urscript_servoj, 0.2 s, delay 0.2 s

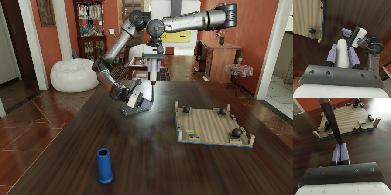R joints 22 39 -40 89 -68 54 -82, 486 -151 84, 11 93 -35, 99 -12 0, 2. L joints 94 -4 -100 80 94 -81 -96, 488 -136 270, 3 -1 -100, 2 -100 1, 30. Torso joints 375. Base. Camera 1295 -159 466, -92 -1 -39, -1 100 1
servoj([0.3877, 0.6761, -0.7030, 1.5547, -1.1867, 0.9409, -1.4229]) # right
rq_move(250) # right
servoj([1.6323, -0.0620, -1.7381, 1.3919, 1.6339, -1.4065, -1.6711]) # left
rq_move(174) # left
set_torso([0.375])
set_base([0.000, 0.000, 0.0000])

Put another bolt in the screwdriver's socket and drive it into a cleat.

servoj([0.3494, 0.6907, -0.6896, 1.6053, -1.2103, 0.8457, -1.3742]) # right
rq_move(254) # right
servoj([1.6299, -0.0646, -1.7391, 1.3869, 1.6328, -1.4049, -1.6733]) # left
rq_move(252) # left
